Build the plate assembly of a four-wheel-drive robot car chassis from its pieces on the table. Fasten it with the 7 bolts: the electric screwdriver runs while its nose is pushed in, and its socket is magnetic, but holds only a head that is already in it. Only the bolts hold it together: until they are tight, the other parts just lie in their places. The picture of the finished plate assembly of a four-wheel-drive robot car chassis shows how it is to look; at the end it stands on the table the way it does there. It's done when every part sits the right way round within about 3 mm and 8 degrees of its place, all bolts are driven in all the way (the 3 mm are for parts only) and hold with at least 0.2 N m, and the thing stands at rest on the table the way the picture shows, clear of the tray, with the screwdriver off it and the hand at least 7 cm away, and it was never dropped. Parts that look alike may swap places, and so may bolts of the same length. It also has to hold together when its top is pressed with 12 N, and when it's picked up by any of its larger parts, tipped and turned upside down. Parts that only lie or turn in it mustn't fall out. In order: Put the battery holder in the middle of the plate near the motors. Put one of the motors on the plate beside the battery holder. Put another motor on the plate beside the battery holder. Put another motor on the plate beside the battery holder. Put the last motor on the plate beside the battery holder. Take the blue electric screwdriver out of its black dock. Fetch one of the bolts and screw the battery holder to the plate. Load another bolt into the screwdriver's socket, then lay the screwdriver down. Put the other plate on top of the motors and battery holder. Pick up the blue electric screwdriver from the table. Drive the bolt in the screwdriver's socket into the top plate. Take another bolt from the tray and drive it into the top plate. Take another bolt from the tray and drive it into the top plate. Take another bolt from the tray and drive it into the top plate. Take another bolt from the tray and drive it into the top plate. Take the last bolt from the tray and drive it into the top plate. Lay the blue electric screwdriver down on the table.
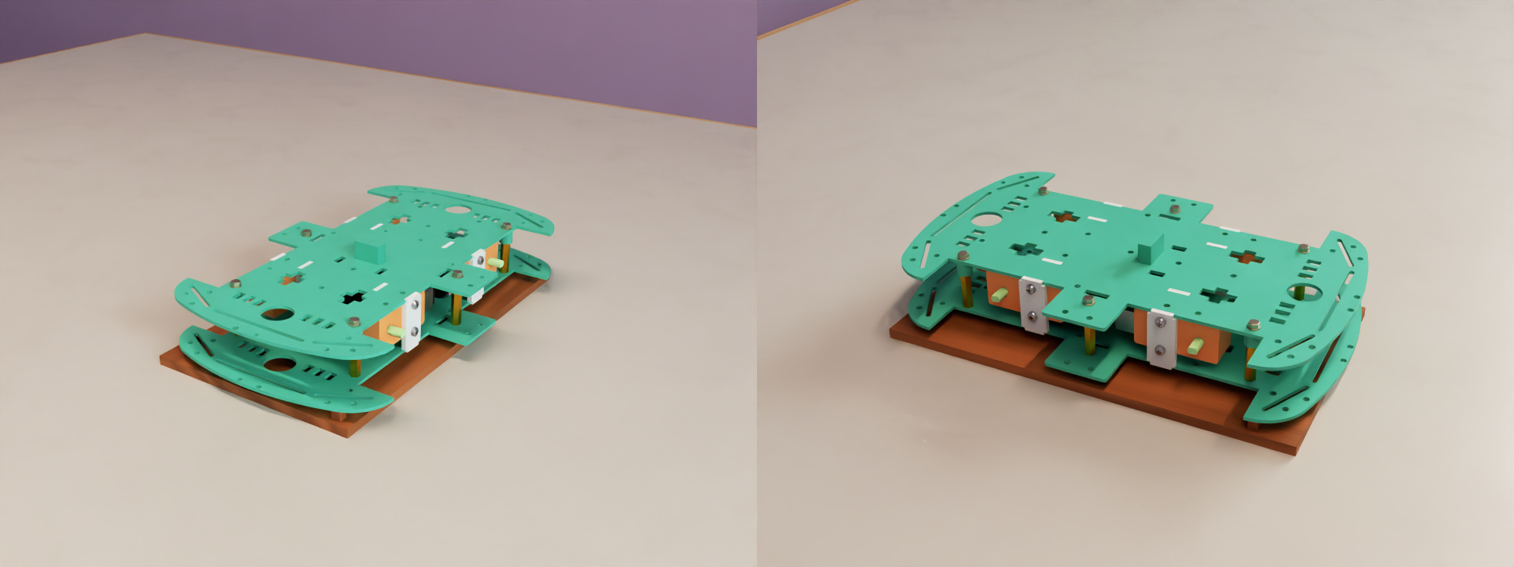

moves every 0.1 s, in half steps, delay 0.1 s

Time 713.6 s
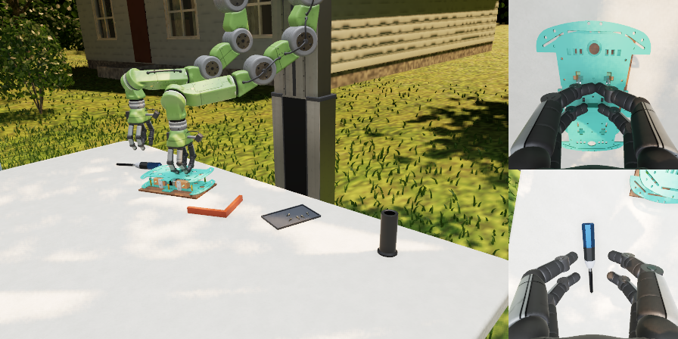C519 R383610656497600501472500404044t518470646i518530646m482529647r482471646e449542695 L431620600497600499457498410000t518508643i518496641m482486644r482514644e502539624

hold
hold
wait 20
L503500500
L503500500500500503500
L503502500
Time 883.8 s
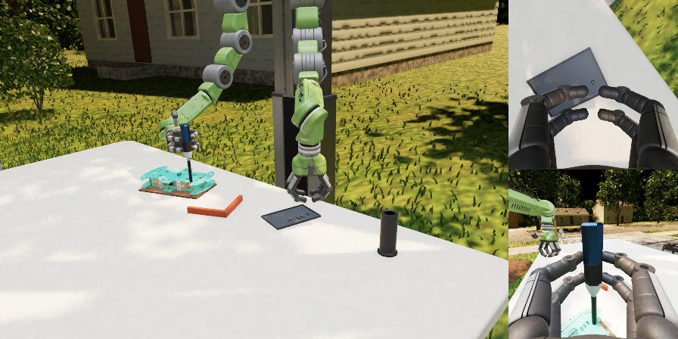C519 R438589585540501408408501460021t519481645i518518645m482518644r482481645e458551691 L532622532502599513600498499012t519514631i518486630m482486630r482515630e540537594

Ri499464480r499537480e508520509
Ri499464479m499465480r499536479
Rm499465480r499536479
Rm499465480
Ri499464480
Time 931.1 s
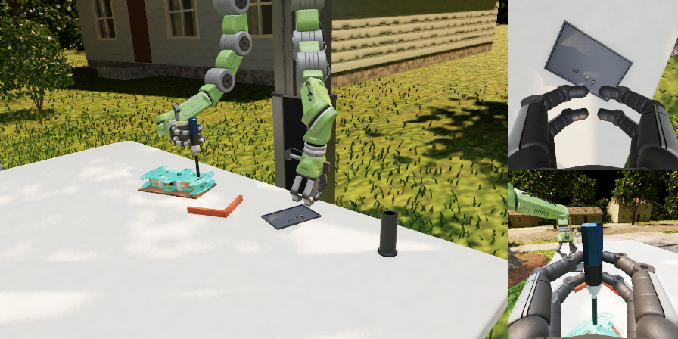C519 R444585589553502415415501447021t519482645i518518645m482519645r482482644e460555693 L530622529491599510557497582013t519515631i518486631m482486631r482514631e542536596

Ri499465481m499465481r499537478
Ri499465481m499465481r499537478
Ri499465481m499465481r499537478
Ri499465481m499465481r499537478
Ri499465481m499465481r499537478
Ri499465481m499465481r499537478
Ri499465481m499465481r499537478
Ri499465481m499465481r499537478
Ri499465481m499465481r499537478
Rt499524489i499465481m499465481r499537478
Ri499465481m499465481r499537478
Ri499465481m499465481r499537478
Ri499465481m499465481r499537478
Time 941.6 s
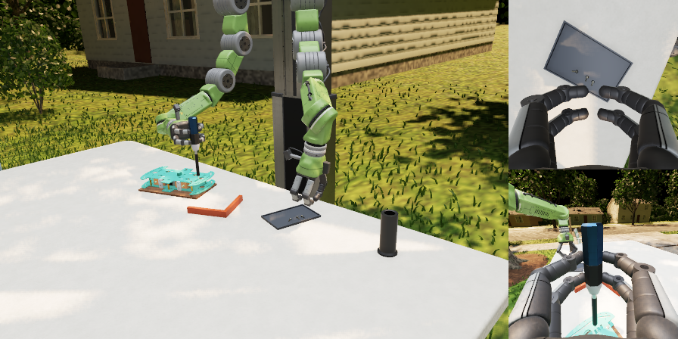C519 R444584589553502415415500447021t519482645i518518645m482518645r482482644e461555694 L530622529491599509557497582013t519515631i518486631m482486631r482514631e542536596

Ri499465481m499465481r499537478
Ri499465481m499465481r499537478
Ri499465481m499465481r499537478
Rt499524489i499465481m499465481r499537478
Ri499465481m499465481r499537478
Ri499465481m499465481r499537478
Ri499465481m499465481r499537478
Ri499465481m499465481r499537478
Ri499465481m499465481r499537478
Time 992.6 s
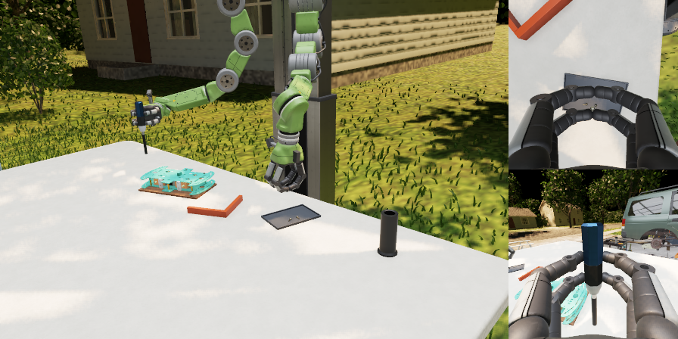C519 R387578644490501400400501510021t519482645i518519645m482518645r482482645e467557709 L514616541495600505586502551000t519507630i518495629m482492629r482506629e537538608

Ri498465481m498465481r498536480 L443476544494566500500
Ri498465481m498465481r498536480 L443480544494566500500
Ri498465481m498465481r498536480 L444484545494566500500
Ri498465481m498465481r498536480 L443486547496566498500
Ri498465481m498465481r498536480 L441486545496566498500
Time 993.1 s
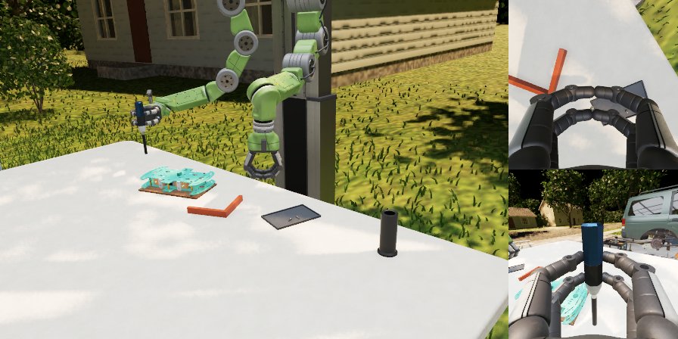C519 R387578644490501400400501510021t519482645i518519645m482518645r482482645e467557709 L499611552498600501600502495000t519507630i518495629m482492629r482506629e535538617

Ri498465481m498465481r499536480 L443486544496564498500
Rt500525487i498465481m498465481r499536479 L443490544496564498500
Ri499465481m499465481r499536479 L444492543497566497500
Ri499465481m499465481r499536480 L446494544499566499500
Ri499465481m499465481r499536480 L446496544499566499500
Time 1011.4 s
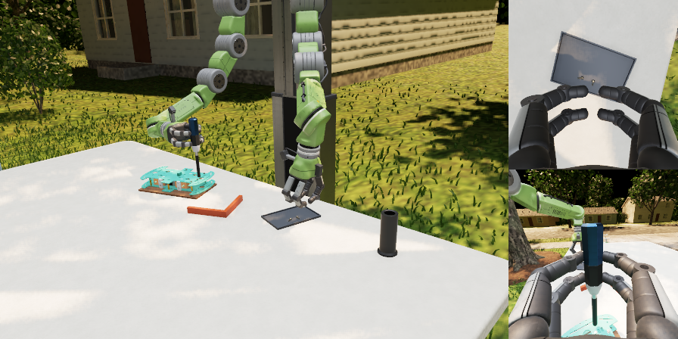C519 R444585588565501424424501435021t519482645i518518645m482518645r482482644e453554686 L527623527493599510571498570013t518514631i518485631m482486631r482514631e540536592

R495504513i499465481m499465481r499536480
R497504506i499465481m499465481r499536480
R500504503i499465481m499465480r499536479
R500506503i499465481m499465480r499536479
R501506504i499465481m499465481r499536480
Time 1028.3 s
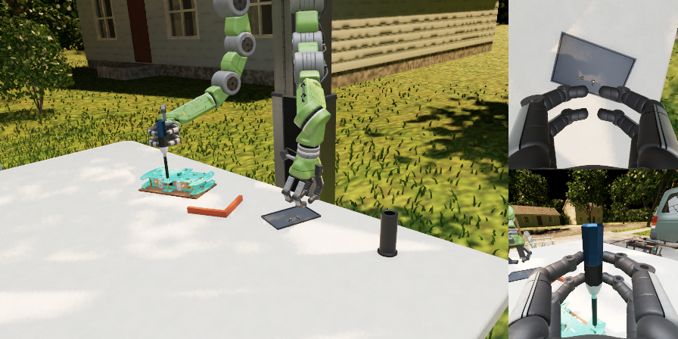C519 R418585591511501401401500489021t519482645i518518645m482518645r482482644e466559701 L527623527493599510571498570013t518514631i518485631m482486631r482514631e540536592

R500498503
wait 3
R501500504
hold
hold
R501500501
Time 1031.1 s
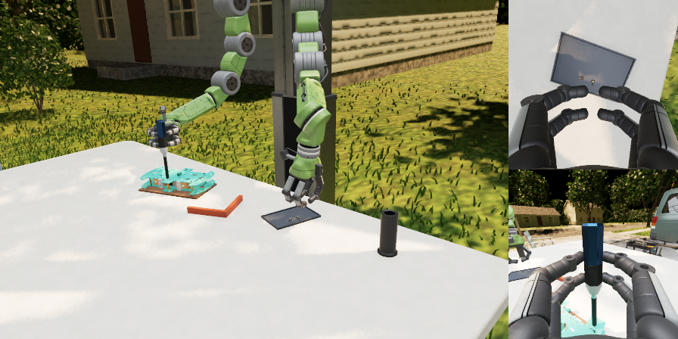C519 R418586591511501401401500489021t519482645i518519645m482518645r482482644e465559700 L527623527493599510571498570013t518514631i518485631m482486631r482514630e540536592

R501496504
R503496503
R501494501
R500494500
R500496500
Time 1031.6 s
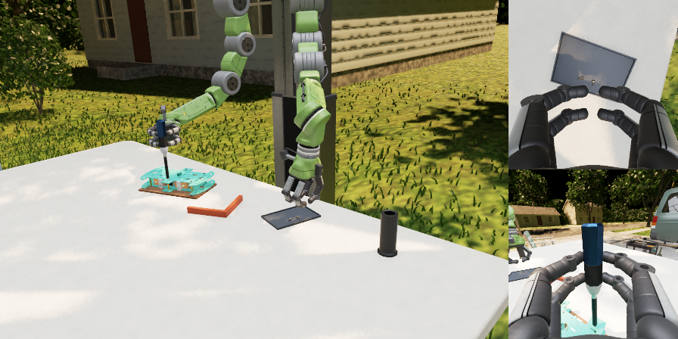C519 R418585591511501401401500489021t519482645i518518645m482518645r482482644e466559701 L527623527493599510571498570013t518514631i518485631m482486631r482514630e540536592

hold
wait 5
R500500503
hold
R500500503
R500502503
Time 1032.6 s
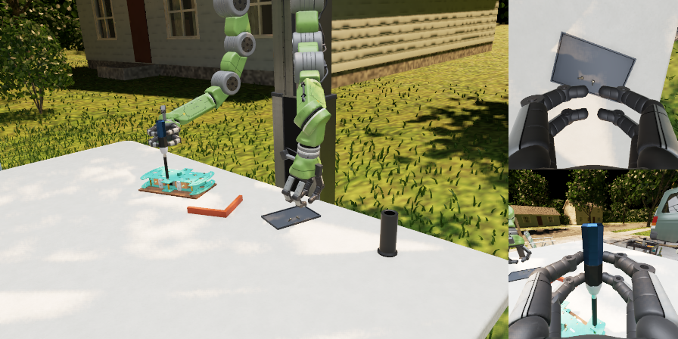C519 R418586591511501401401500489021t519482645i518518645m482518645r482482644e466559700 L527623527493599510571498570013t518514631i518485631m482486631r482514631e540536592

R501504501
R503506503
hold
hold
R501506501
hold
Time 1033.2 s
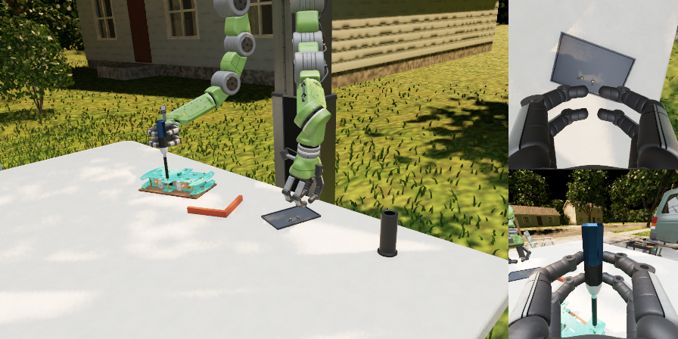C519 R418586591511501401401500489021t519482645i518519645m482518645r482482644e465559700 L527623527493599510571498570013t518514631i518485631m482486631r482514631e540536592

hold
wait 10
R501502504
R501498504
R501496504
R501496501
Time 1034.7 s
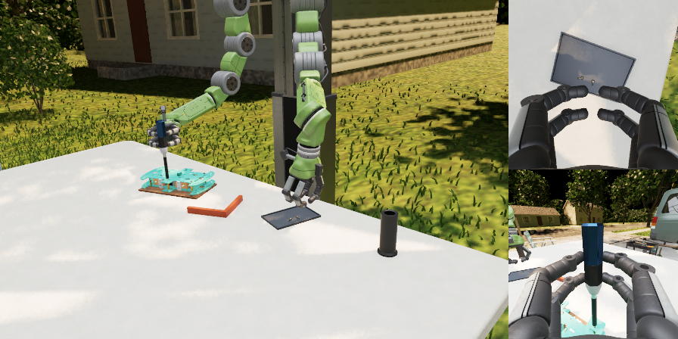C519 R418586591511501401401500489021t519482645i518519645m482518645r482482644e465559700 L527623527493599510571498570013t518514631i518485631m482486631r482514631e540536592

R500494503
R500494506
hold
hold
R501498504
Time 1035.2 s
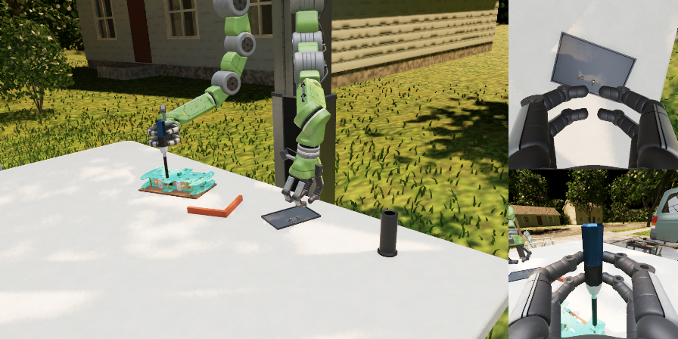C519 R418585591511501401401500489021t519482645i518518645m482518645r482482644e466559701 L527623527493599510571498570013t518514631i518485631m482486631r482514631e540536592

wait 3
R500498503
hold
R500500503
R500502503
R500502503
R501502501
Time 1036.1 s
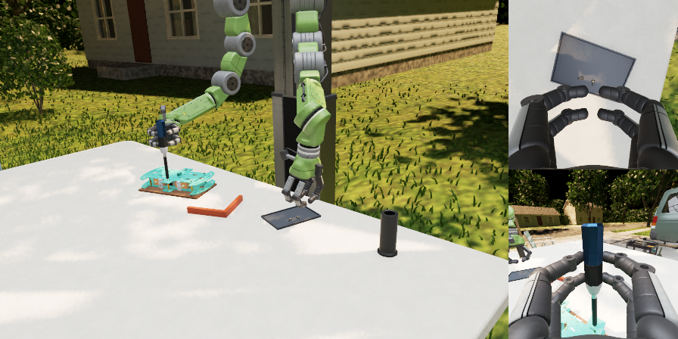C519 R418586592511501401401500489021t519482645i518519645m482518645r482482644e466559701 L527623527493599510571498570013t518514631i518485631m482486631r482514631e540536592

R503504503
R503506503
hold
hold
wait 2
Rt499524488
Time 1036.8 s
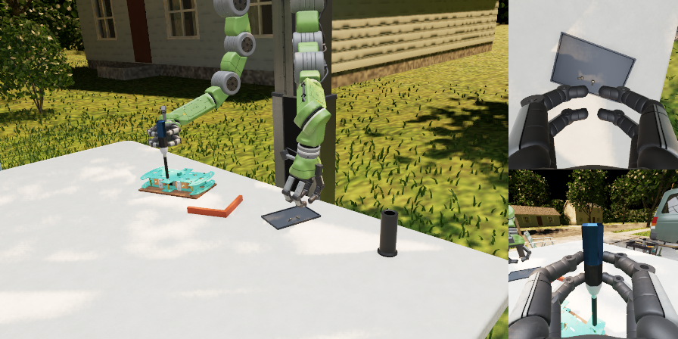C519 R418586592511501401401500489021t518482645i518518645m482518645r482482644e466559700 L527623527493599510571498570013t518514631i518485631m482486631r482514631e540536592

hold
hold
hold
hold
R500504503
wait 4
R501502504
R501498504
R500496503
R500496503
Rt500524488
R501496501
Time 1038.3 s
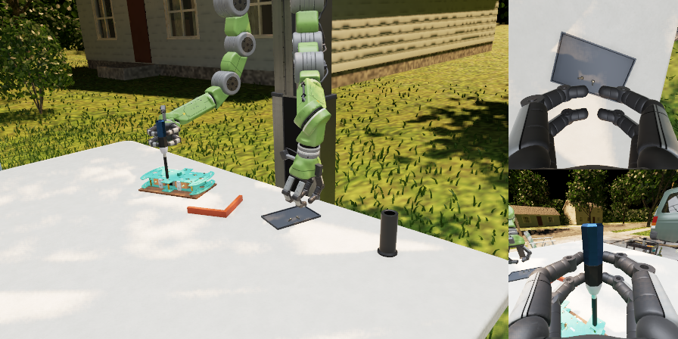C519 R418585592511501401401500489021t518482645i518518645m482518645r482482644e466559701 L527623527493599510571498570013t518514631i518485631m482486631r482514631e540536592

hold
hold
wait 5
R501500504
hold
R500502503
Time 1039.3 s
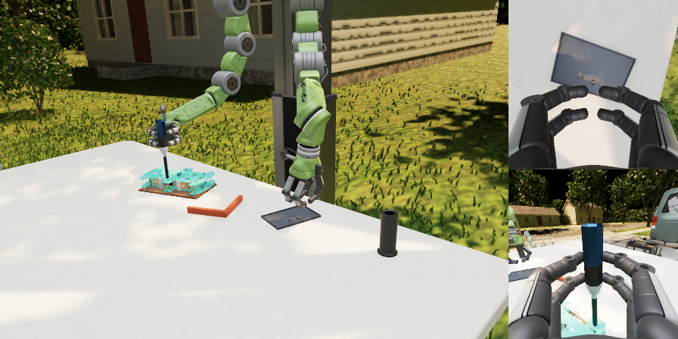C519 R418585592511501401401500489021t518482645i518518645m482518645r482482644e466559701 L527623527493599510571498570013t518514631i518485631m482486631r482514631e540536592

R501502501
R501504501
R501502501
R500502503
R500500503
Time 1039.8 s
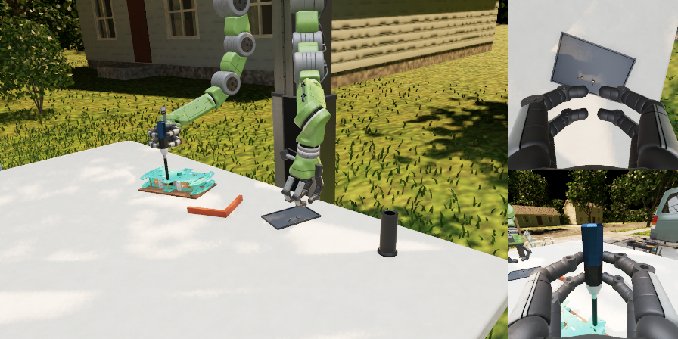C519 R418587591511501401401500489021t518482645i518518645m482518645r482482644e466559700 L527623527493599510571498570013t518514631i518485631m482486631r482514631e540536592

hold
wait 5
R500504503
R500510503
R503512503
R503510503
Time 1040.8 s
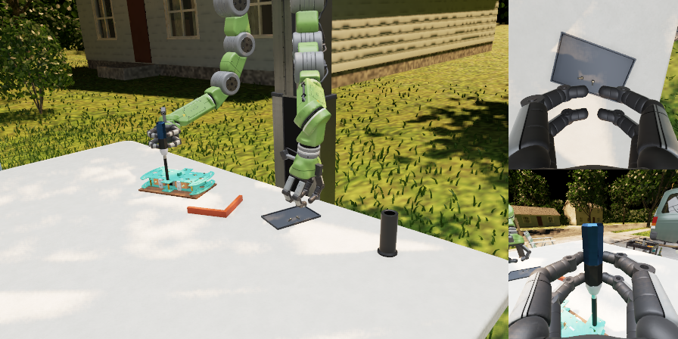C519 R418587591511501401401500489021t518482645i518518645m482518645r482482644e465559700 L527623527493599510571498570013t518514631i518485631m482486631r482514631e540536592

hold
R500510503
hold
hold
hold
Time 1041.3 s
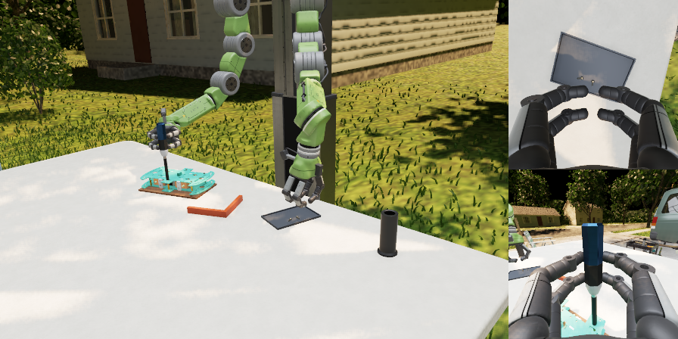C519 R418588591511500401401500489021t519482645i518519645m482518645r482482644e465559699 L527623527493599510571498570013t518514631i518485631m482486631r482514631e540536592

R503510503
hold
hold
hold
hold
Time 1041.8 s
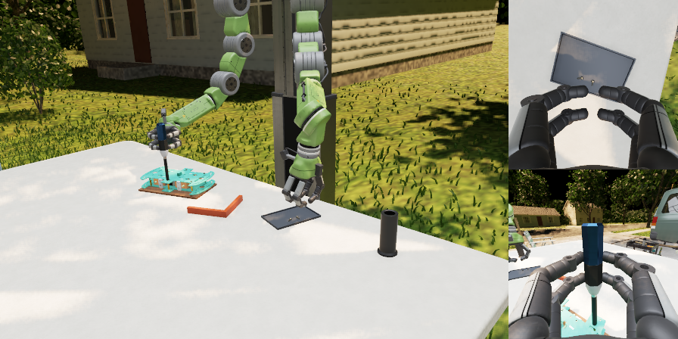C519 R418588591511501401401500489021t519482645i518519645m482518645r482482644e464559699 L527623527493599510571498570013t518514631i518485631m482486631r482514631e540536592

hold
R501510504
hold
hold
hold
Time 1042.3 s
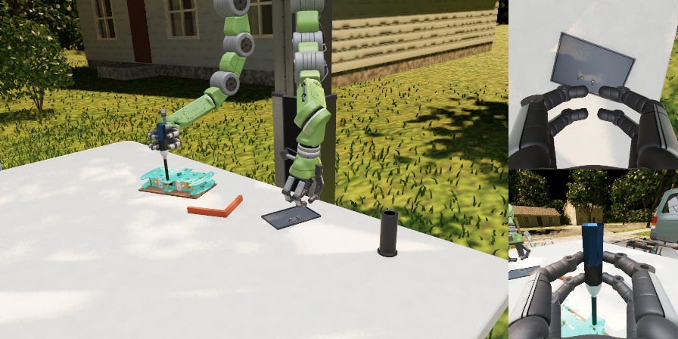C519 R418588591511501401401500489021t519482645i518519645m482518645r482482644e464559699 L527622527493599510571498570013t518514631i518485631m482486631r482514631e540536592

hold
R503510503
hold
hold
hold
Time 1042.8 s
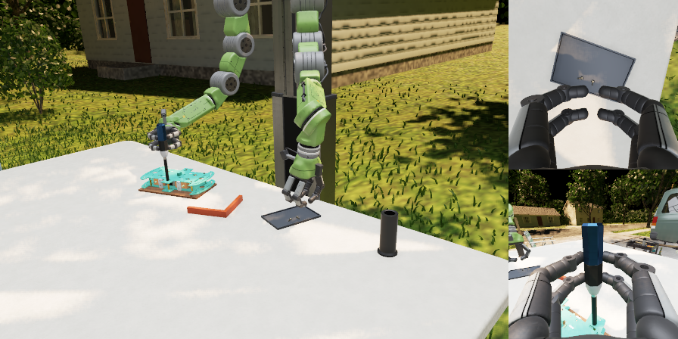C519 R418589591511501401401500489021t519482645i518519645m482518645r482482644e464559699 L527622527493599510571498570013t518514631i518485631m482486631r482514631e540536592

hold
R501510504
hold
hold
hold
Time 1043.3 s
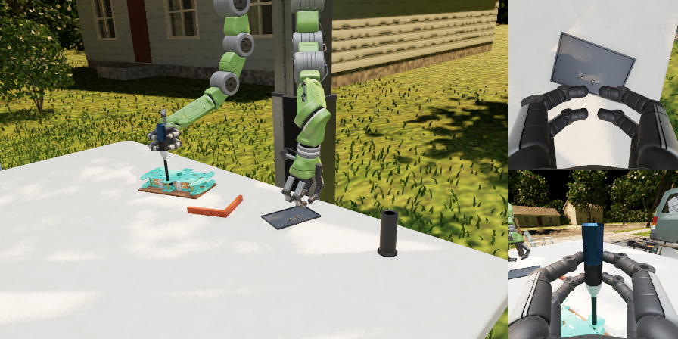C519 R417589591511501401401500489021t519482645i518519645m482518645r482482644e464559699 L527622527493599510571498570013t518514631i518485631m482486631r482514631e540536592

R503510503i499464479r499536480
Rt500520491i499460476m499461477r499533483
hold
Rt500522490i499462478m499463479
Rt500523489i499464479m499465480r499536480
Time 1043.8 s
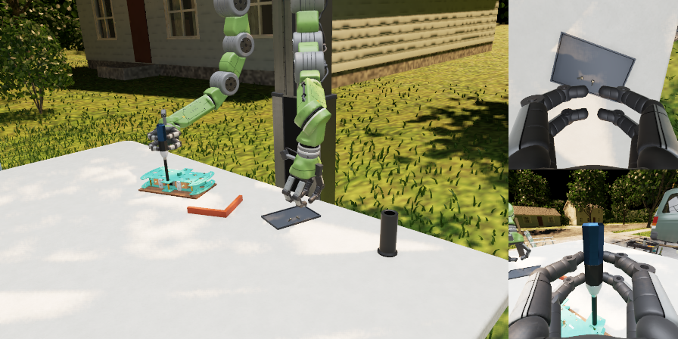C519 R418589591511500401401500489021t519482645i518519645m482519645r482482644e464559699 L527623527493599510571498570013t518514631i518485631m482486631r482514630e540536592

hold
Re504510504
hold
hold
hold
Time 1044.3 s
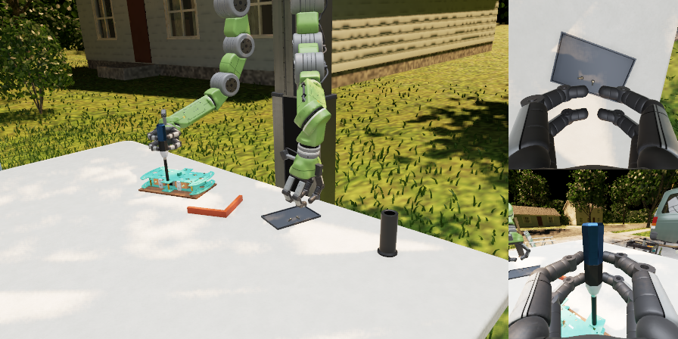C519 R418589591511500401401500489021t519482645i518519645m482518645r482482644e464560699 L527623527493599510571498570013t518514631i518485631m482486631r482514631e540536593

hold
hold
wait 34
R503506503
R503504506
R500502508496500496500
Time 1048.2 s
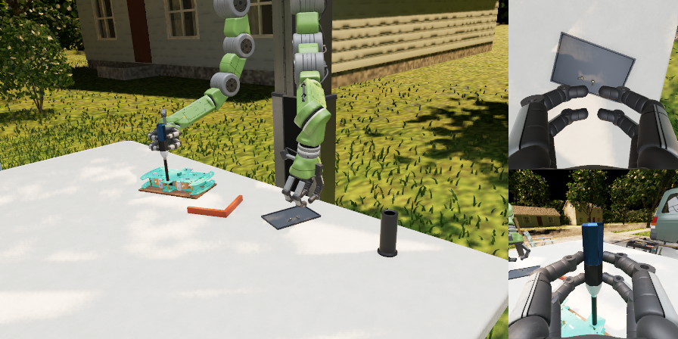C519 R418589591511501401401500489021t519482645i518519645m482519645r482482644e465560699 L527622527493599510571498570013t518514631i518485631m482486631r482514631e540536592

R494504514492500491500
R486506521485500484500
R480510529480500481500
R476514530476500479500
R474518531476500476500
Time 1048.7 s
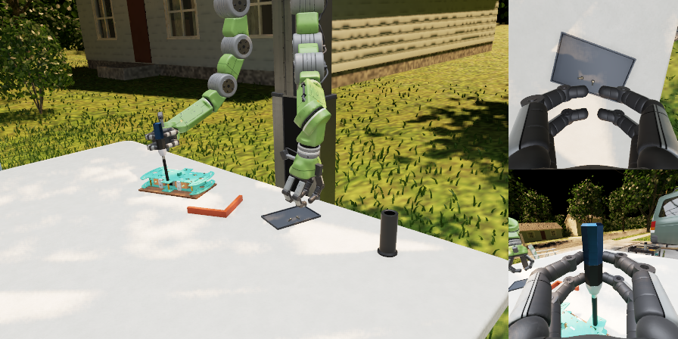C519 R414589596511488401401509488021t519482645i518519644m482519645r482482644e462561698 L527622527493599510571498570013t518514631i518485631m482486631r482514631e540536593

R476518530476500476500
R480516529478500479500
R485506522484500485500r500536480
R491494514491500490500
R498476507499500499500
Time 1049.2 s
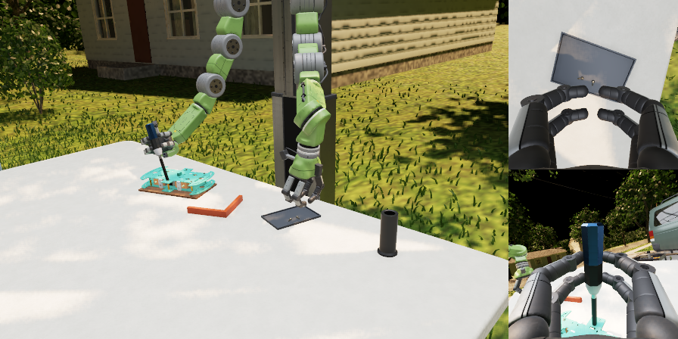C519 R408591602507469405404524485021t519482645i518519644m482519645r482482644e451559692 L526623527493599510571498570013t518514631i518485631m482486631r482514631e540536593

R500458506507500507500
R491456517514506512500
R472460531516512512500
R447470548519518512500
R428480560519522512500
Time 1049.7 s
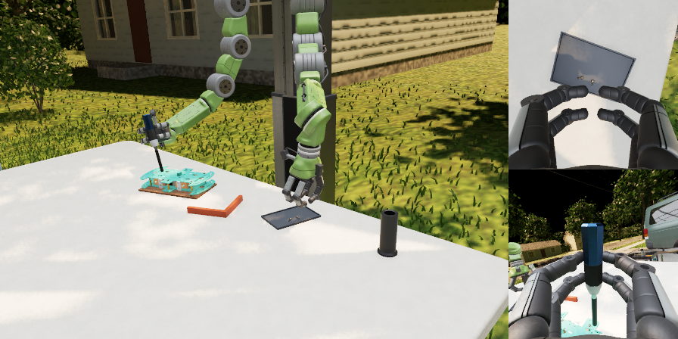C519 R404582606504478402402518492021t519482645i518519644m482518645r482482644e460561700 L527622527493599510571498570013t518514631i518485631m482486631r482514631e540536593

R419486568521524514500
R420488573521526514500
R424486571521526514500
R432486568518524514500
R445488553514518509500
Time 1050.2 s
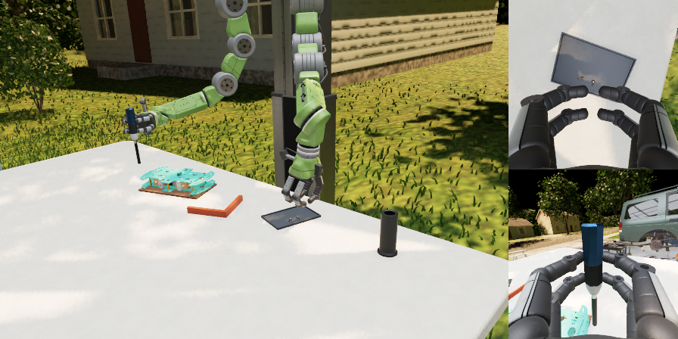C519 R383580623484496401401505516021t519482645i518519644m482519645r482482644e464560706 L526623527493599510571498570013t518514631i518485631m482486631r482514631e540536593

R463492536510512508500
R481494517
R493496507501504501500
hold
hold
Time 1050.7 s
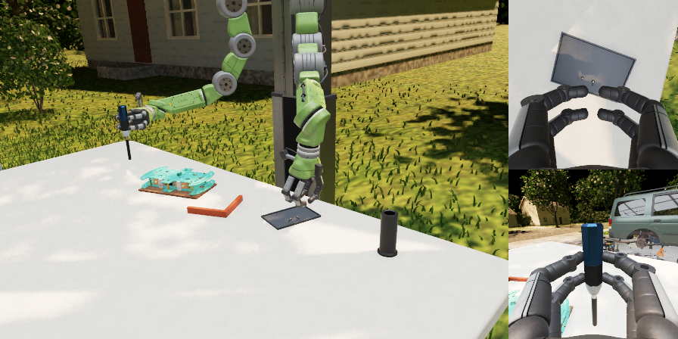C519 R376579629476501403403500524021t519482645i518518644m482518645r482482644e464560707 L526623527493599510571498570013t518514631i518485631m482486631r482514631e540536593

R504498502
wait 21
Ri500464480
hold
hold
hold
hold
hold
hold
hold
hold
hold
hold
hold
hold
hold
hold
L498502504
L497508506
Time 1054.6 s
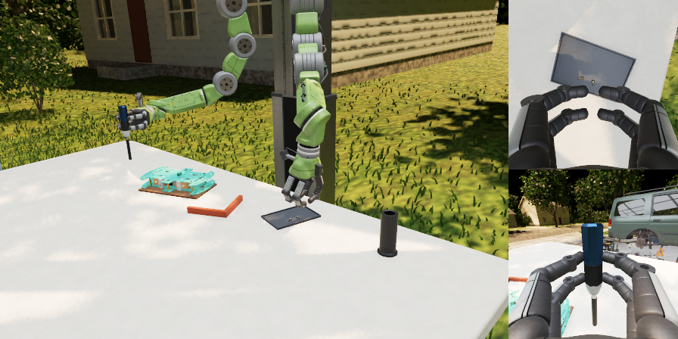C519 R376579629476501403403500524021t519482645i518518644m482518645r482482644e464560707 L527623527493599510571498570013t518514631i518485631m482486631r482514631e540536593

L491518511500502500500
L484530518500504500500
L479540522
L479542522500502500500
L484538518
